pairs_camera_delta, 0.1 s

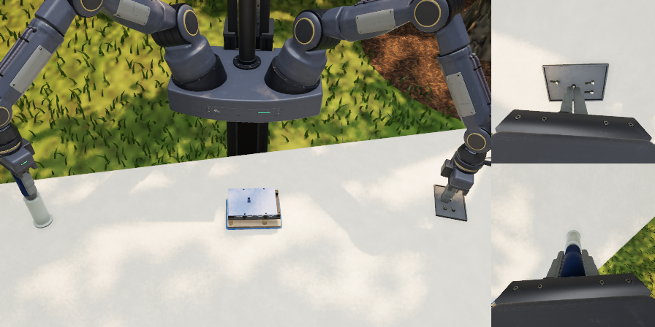R -522 52 1076, 1 72 69, -79 -42 45, 33. L 538 89 1213, -8 70 71, -36 65 -67, 3. Base. Camera 920, 0 -72 -69

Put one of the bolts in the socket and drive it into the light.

R: position x=+0 y=-21 z=-20 grip=-33 | L: position x=-1 y=-17 z=-16 rotation rx=+0.1 ry=-2.9 rz=-1.4 grip=-3 | base forward=+0 left=+0 turn_left=+0.0
